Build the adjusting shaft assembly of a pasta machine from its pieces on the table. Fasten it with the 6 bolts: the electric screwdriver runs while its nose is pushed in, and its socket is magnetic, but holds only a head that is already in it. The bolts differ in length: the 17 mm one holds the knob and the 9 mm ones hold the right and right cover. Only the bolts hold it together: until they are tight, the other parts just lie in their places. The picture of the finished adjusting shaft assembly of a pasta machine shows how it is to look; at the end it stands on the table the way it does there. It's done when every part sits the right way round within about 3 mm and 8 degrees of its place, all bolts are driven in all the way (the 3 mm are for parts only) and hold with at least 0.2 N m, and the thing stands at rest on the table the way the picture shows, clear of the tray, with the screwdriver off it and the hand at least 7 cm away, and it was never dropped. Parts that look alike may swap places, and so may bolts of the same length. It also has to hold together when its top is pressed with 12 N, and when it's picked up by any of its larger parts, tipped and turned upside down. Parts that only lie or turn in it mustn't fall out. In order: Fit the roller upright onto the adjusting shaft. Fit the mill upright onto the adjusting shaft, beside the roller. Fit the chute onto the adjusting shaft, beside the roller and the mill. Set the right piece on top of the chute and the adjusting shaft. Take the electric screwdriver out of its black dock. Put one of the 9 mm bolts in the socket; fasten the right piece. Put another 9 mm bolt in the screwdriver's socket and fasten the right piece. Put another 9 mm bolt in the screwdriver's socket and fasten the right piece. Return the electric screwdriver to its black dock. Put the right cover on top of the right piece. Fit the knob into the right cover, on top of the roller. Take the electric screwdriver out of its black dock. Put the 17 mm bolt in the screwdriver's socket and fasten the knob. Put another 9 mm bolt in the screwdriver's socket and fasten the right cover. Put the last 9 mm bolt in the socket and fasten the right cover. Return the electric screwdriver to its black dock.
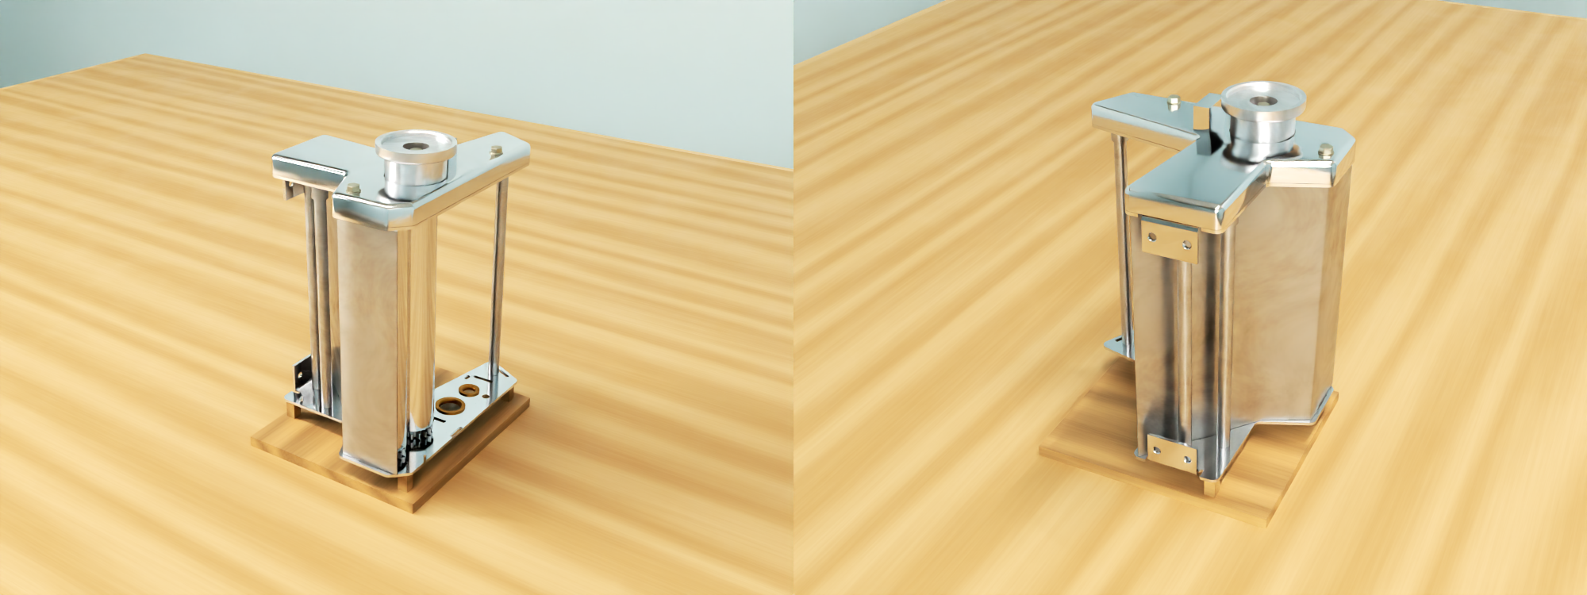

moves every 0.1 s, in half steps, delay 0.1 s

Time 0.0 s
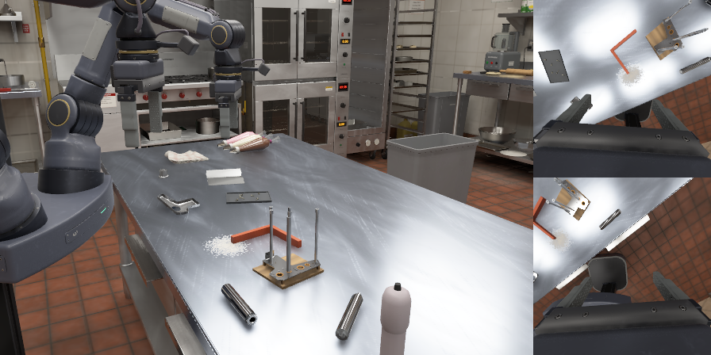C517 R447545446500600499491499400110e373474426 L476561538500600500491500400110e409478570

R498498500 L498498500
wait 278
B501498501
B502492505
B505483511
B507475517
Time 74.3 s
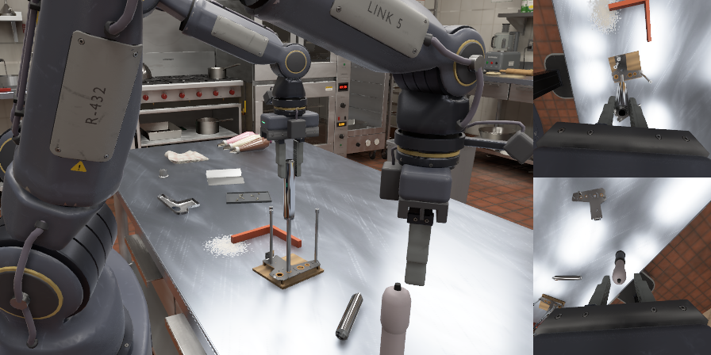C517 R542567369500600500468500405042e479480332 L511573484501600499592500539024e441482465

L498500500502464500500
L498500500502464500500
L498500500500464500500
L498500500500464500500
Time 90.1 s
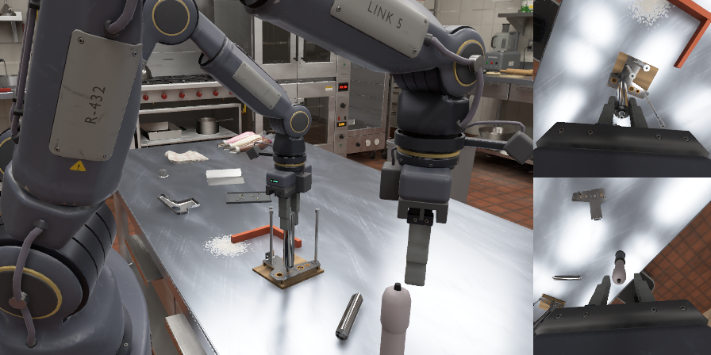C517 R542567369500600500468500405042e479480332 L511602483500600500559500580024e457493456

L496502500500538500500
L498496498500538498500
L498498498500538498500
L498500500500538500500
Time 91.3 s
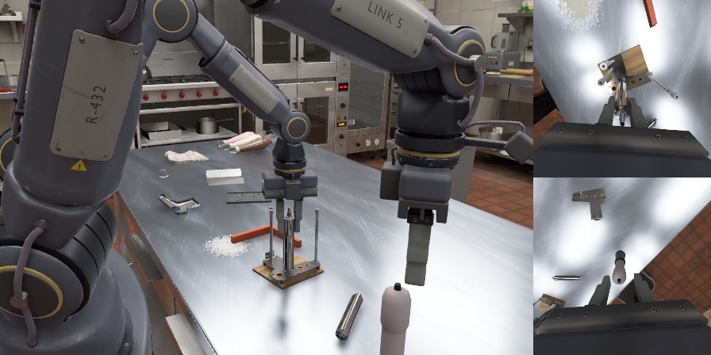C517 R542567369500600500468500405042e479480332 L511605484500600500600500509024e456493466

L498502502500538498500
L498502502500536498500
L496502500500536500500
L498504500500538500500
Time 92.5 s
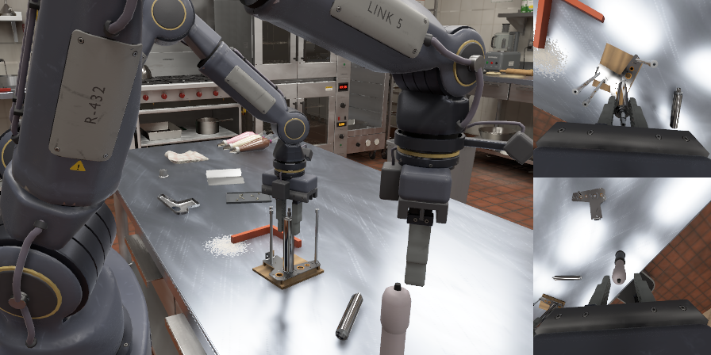C517 R542567369500600500468500405042e479480332 L511605484500600500584500445024e454494472

hold
hold
Le505504492
hold
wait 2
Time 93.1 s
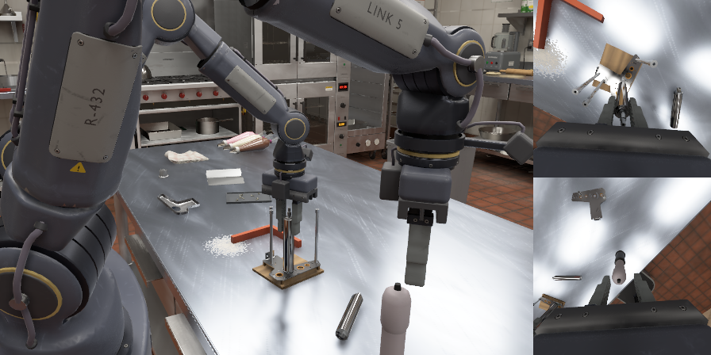C517 R542567369500600500468500405042e479480332 L511605484500600500583500445024e454494471

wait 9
L498504500500500500515
L498504500500500500514
hold
hold
hold
hold
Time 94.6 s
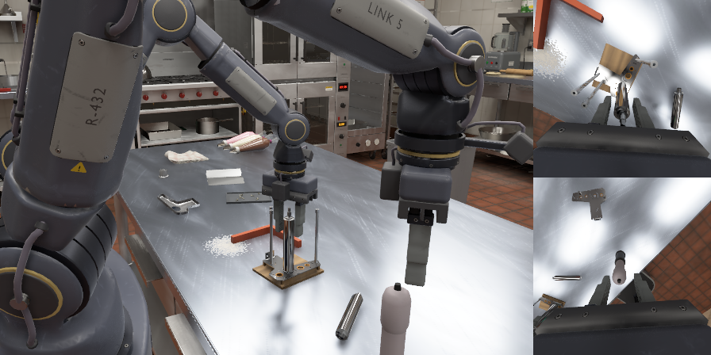C517 R542567369500600500468499405042e479480332 L511606484500600500583500445038e454494471

hold
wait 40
L498482500
L498450500
L500422496500498500500
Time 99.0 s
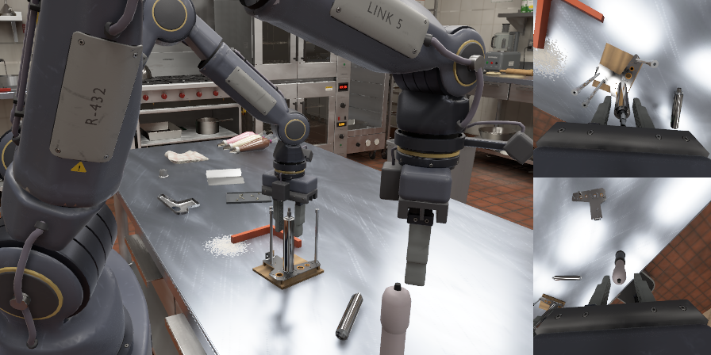C517 R542567369500600500468499405042e479480332 L511603484500600500583500445038e452492471

L503408492
L511418481500498500506
L522438468500496500500
L533462450500496500500
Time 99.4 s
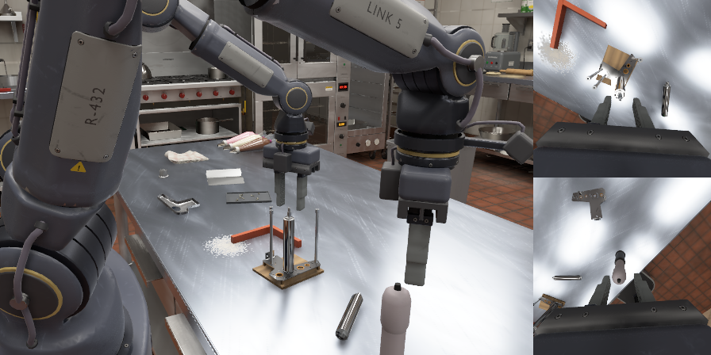C517 R542567369500600500468499405042e479480332 L513587481500600500584500446038e447487468

L546478433500494500500
L557488420500494500500
L562496412500494500500
L562510412500492500500
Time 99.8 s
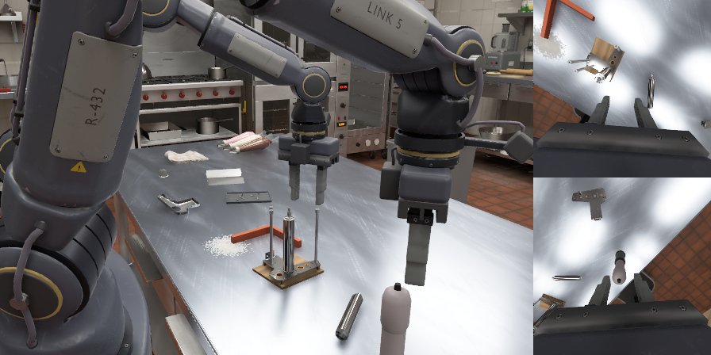C517 R542567369500600500468499405042e479480332 L521582469500600500586500449044e451489462

L559528418500492500500
L553552426500492498500
L542574441500492498500
L529590460500492498500
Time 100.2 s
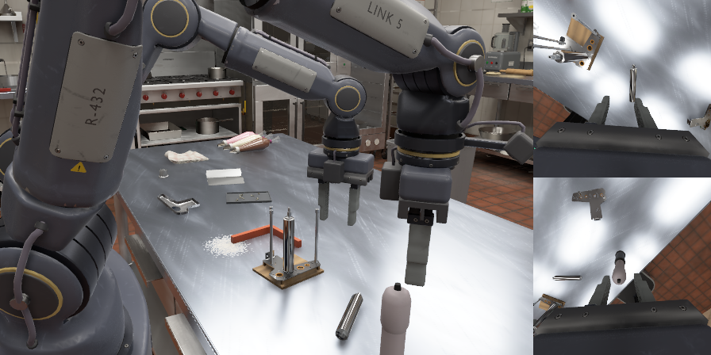C517 R542567369500600500468500405042e479480332 L534588452499600500589501454044e462497452

L520602473500494498500
L511606483500494498500
L507606489500494498500
L505600492
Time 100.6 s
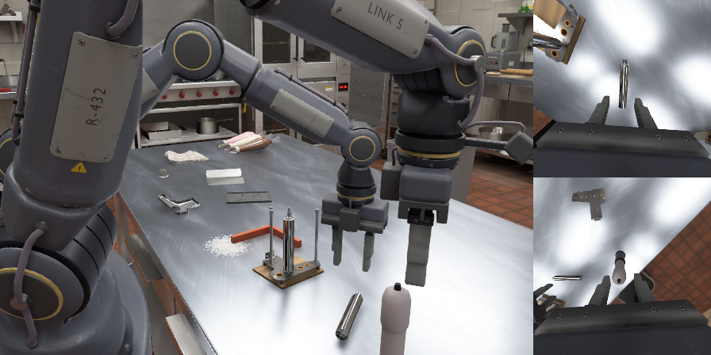C517 R542567369500600500468500405042e479480332 L539608445500600500591500458044e471509447

L504586496500496500500
L502556498
L498526500
hold
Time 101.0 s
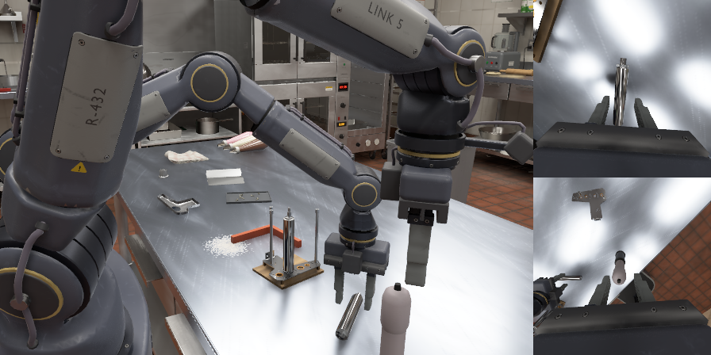C517 R542567369500600500468500405042e479480332 L540626444499600501592501461044e477521446

hold
hold
hold
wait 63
L496504500
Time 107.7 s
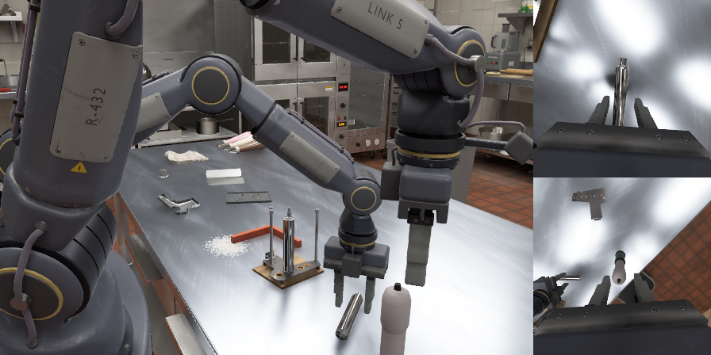C517 R542567369500600500468500405042e479480332 L540626444500600501592500461044e477521446

L494518502498500498500
L492528503
L492530503
L494524500
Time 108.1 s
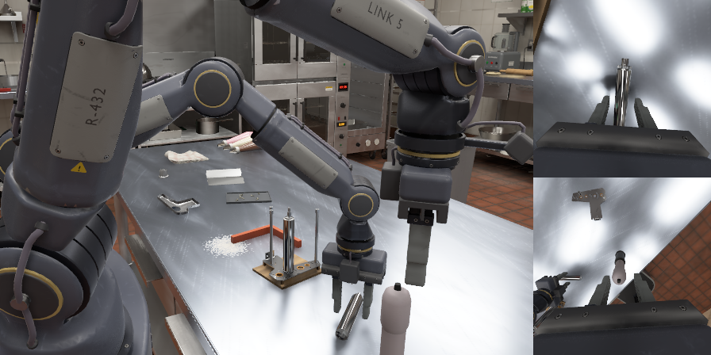C517 R542567369500600500468500405042e479480332 L539631444500600500592499461044e478522447

L496512500
hold
L498498500500500500460
L498498500500500500460
L498498502500500500460
hold
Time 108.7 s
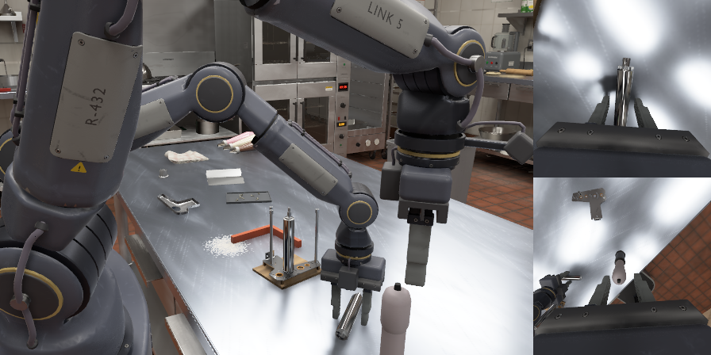C517 R542567369500600500468500405042e479480332 L539633444500600500592500461044e478524446

L498498500500500500460
L498498500500500500473
hold
hold
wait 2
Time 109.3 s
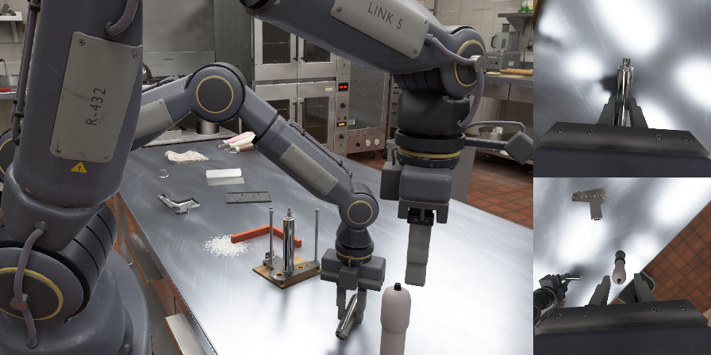C517 R542567369500600500468500405042e479480332 L539633444500600500592500461024e478524446

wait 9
R491500513500494496505 L496484500
R478502532501482492500 L496458500496504500500
R467502548503472486500 L490434507492510501500
R464502555501468484500 L481426513484520503500
R464504557501466482505 L471430518478528503500
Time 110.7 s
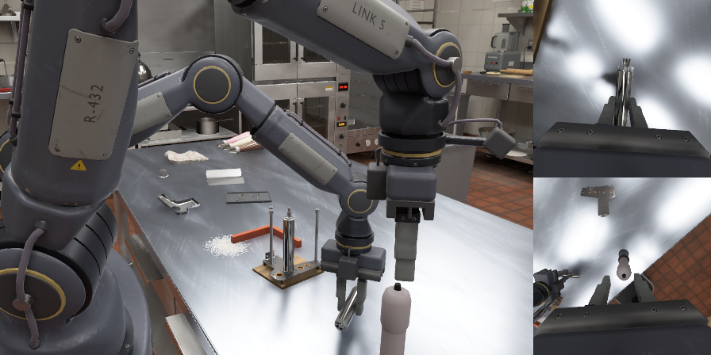C517 R539568374505600501479502402042e476479333 L539627444499600497591499458024e477520448

R467506552501466482497 L467438520474530504500
R471504546499466482500 L467448518474528504500
R471504546497466482500 L469450518474528504500
R473504544497466482507 L469452518474530502500
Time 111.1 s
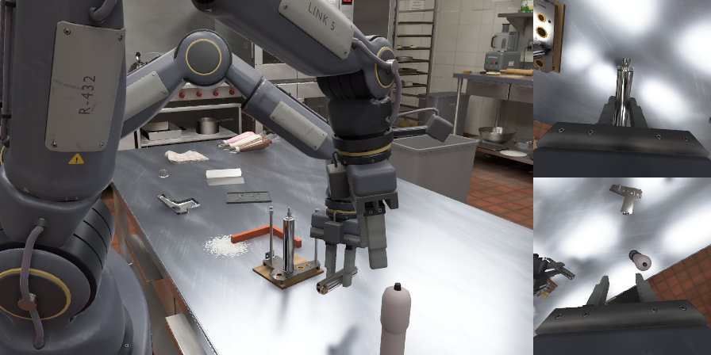C517 R533569385517599503504502400047e472477333 L533614448495598481581493441024e471512462

R473504542497466482500 L471454520474530500500
R475502540495468482500 L471456518474528498500
R475502542495468482500 L471454518474526498500
R475502540493468482500 L469454518474526496500
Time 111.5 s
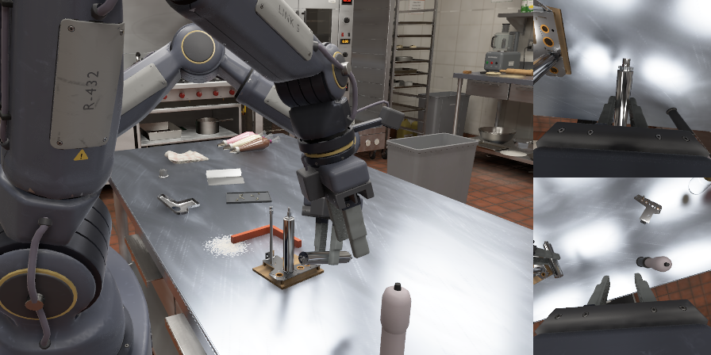C517 R528570394528596505527497404044e471476334 L527606452489593465567481428024e466510474

R476502538493468482500 L469454520472526496500
R476502538491468481500 L467452520472526494500
R476502536491468481500 L467448522472524494500
R476502536491468481500 L466448524474522494500
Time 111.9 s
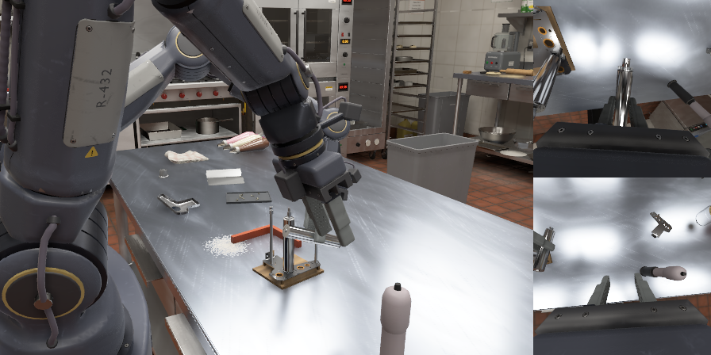C517 R524571402539592508548487413044e472476336 L521597456483585450552464422024e461509484

R478502536489470481500 L468450524478520494500
R478502538487470481500 L475460518483514493500
R478500536487470481500e530506526 L486478507
R476500534487472479500
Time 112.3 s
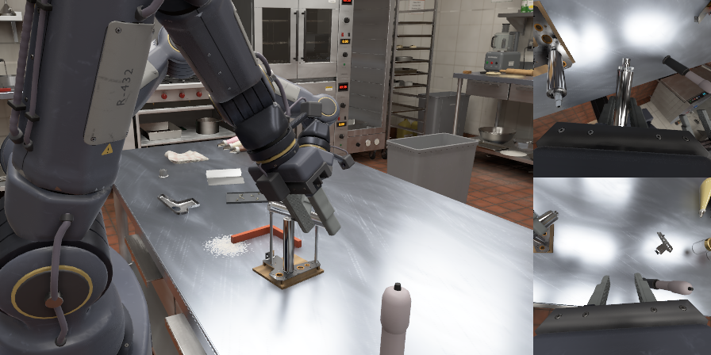C517 R519571411551586510564470429044e477477342 L515587461480577439538449423024e455508491

R476500534487472479500
R476502536485472479500
R478502536483474479500
R478502538483474479500
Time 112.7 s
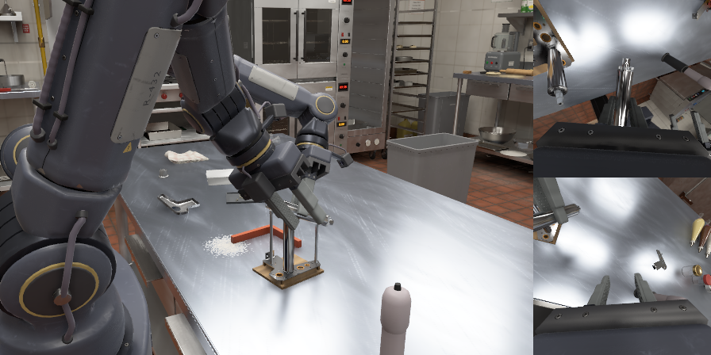C517 R515571418559579513571456445044e481478347 L514587461480577439538449423024e455508491

R476502538481474479500 L498496500
R476502536481474479500
R476500536481476479500
R474500536480476477500
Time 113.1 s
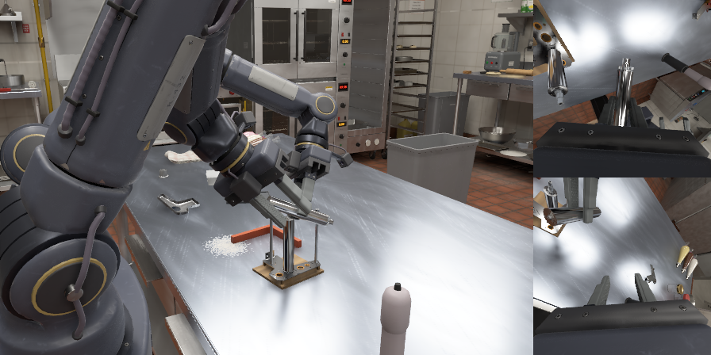C517 R510572427569571514571437468044e487480362 L514587461480577439538449423024e455508491

R474500536478476477500
R476502538478478477500
R476502538478480477500
R473502540476478478500
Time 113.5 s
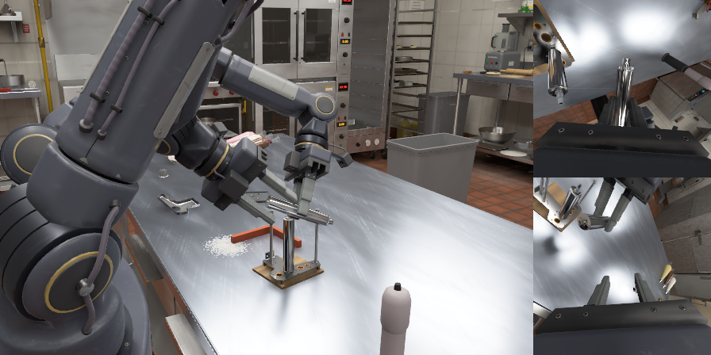C517 R506572435577562516563423490044e487483377 L514587461480577439538449423024e455508491

R471502542476480478500
R469502544476480478500
R469500544476482478500e483526571
R469500546474482478500
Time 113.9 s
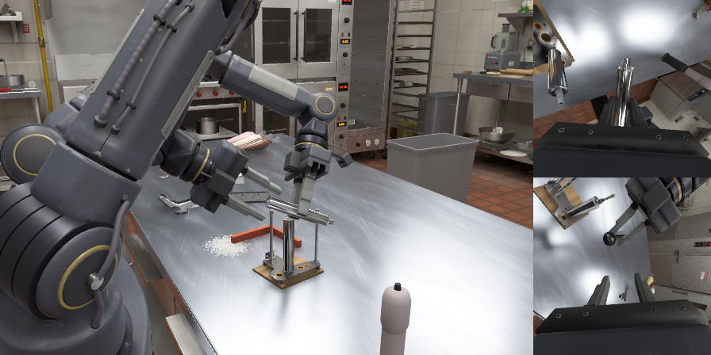C517 R501573443583553518552415510044e485486388 L514587461480577439538449423024e455508491

R469502552474484478500
R472506554477486480500
R479508550479488481500
R498510536485492487500
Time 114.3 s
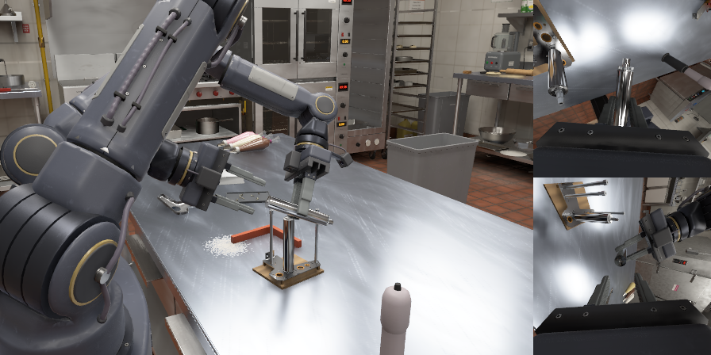C517 R495574453588543518537412531044e479492403 L514587461480577439538449423024e455508491

R519512521493496492500
R525512508498498496500
R516506501
hold
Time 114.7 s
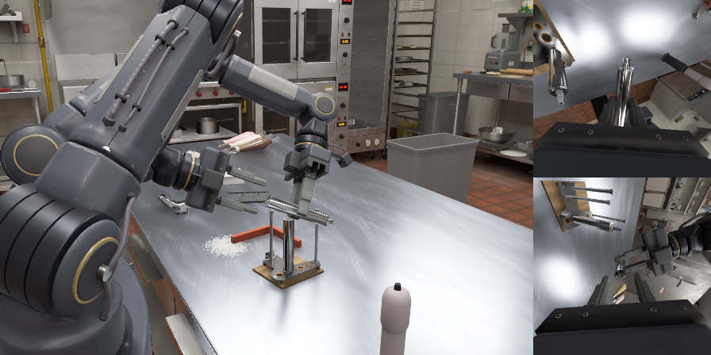C517 R498577459590538519529413539044e478496408 L514587461480577439538449423024e455508491

hold
hold
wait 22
R502502498
R512508499
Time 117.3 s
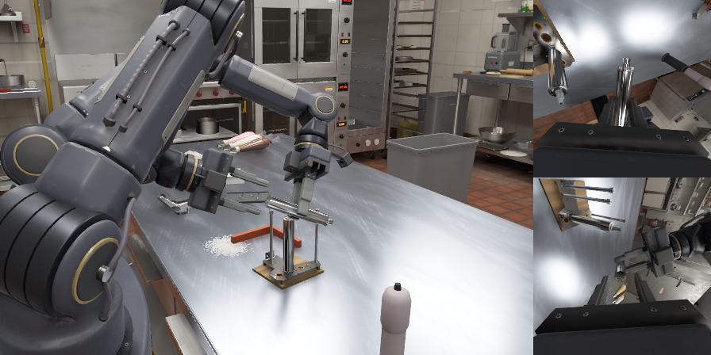C517 R498577459590539519529413539044e478496408 L514587461480577439538449423024e455508491

R526514502500498502500
R536518506
R538518505
R532514504
